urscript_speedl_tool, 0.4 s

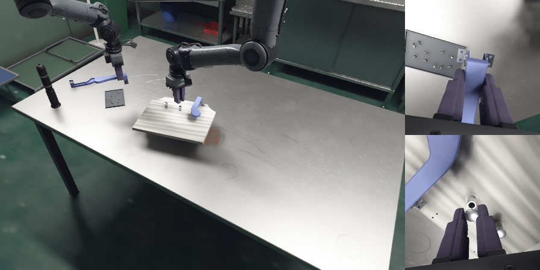R -94 753 1047, 0 100 0, -75 0 -66, 16. L -374 719 1177, 0 100 0, 36 0 -93, 23. Base. Camera 900, 1 68 74, 100 -1 0

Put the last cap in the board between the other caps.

speedl(in_tool([-0.003, -0.001, 0.046, 0.00, 0.00, 0.00]), a=5) # right
rq_move(255) # right
speedl(in_tool([0.000, 0.000, 0.000, 0.00, 0.00, 0.00]), a=5) # left
rq_move(255) # left
set_base([0.000, 0.000, 0.000])
